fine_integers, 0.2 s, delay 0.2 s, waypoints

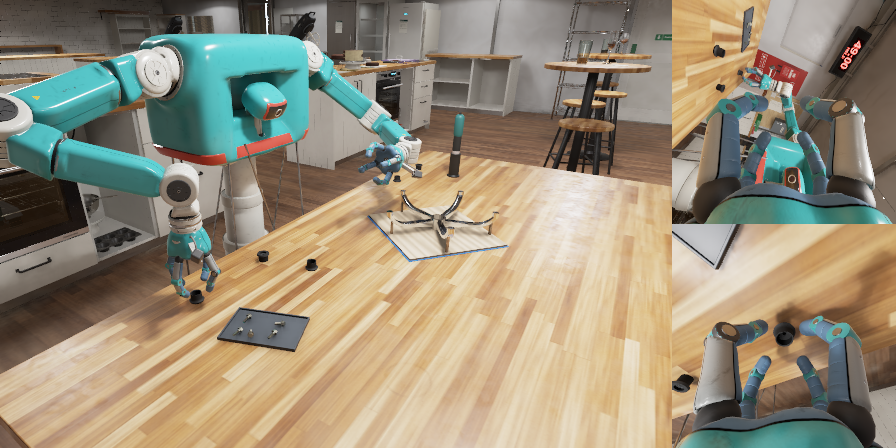R 268 -399 42, -1 0 -100, -96 -29 1, 50, tips 0 -32 123, 31 0 123, 0 31 123, -31 0 123. L 403 89 190, 0 -100 0, 93 0 37, 50, tips 0 32 123, 31 0 123, 0 -31 123, -31 0 123. Base. Camera 926 -860 512, -51 76 -41, 83 56 0
26750,-39928,4172,25228,-18637,-63,4979,0,-3196,12345,3121,0,12282,0,3123,12281,-3121,0,12282,40298,8858,19000,13671,9239,-9230,4994,0,3196,12330,3140,0,12289,0,-3138,12289,-3140,0,12290,0,0,0

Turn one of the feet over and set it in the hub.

26690,-40125,2605,25235,-18634,-38,4992,0,-3175,12294,3156,0,12290,0,3157,12289,-3155,0,12290,40295,8856,19006,13669,9236,-9231,4934,0,3124,12349,3159,0,12258,0,-3158,12258,-3159,0,12259,-1,-1,1
